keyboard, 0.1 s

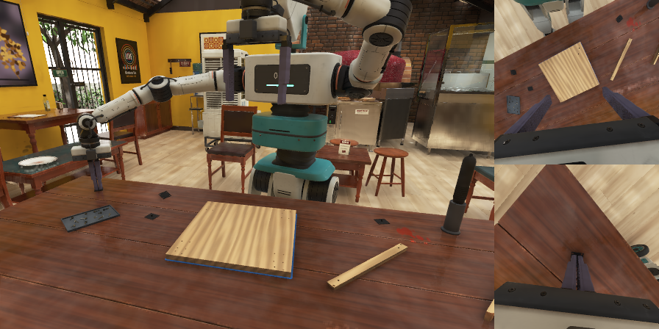R -594 424 1003, 0 100 0, 91 0 42, 3. L 18 48 658, 0 100 -1, 86 0 -50, 128. Base. Camera 440, 0 31 95, 100 -1 0

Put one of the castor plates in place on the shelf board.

R> d4 r6 s1 q1 x3
